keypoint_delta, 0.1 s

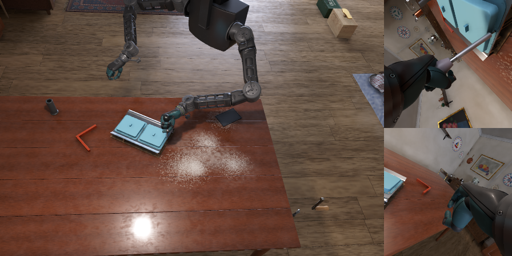R -388 1270 1282, -28 91 -32, -60 -42 -68, 3, tips 17 34 106, 18 60 108, 6 43 74, -10 40 66. L -40 1238 884, -9 6 -99, 99 -6 -9, 0, tips 36 -63 103, 20 -35 71, 6 -34 70, -9 -31 65. Base. Camera 1419, 6 80 59, 100 -8 0

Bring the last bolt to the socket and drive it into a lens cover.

R500500500497498496502502502t500501500i500499500m500500500r500500500 L500500500500502500500502500t498497499i502491486m499489490r499490487 B500500500
